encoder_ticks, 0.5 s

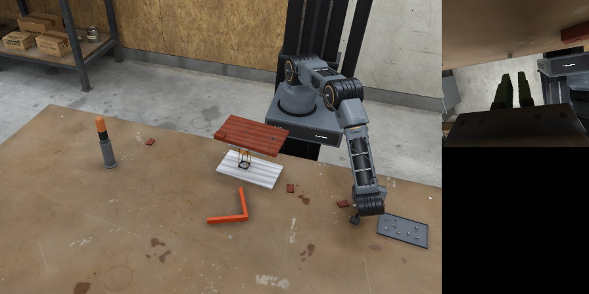R joints -31 69 64 30 103 25, 387 303 51, -89 4 -46, -5 -100 0, 13. Torso joints 460. Base. Camera 1387 123 979, -72 -24 -65, -32 95 0
1696,2833,2778,2392,3219,2328,13,460,0,0,2048

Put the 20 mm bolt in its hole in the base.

1697,2870,2751,2394,3216,2322,13,460,0,0,2048
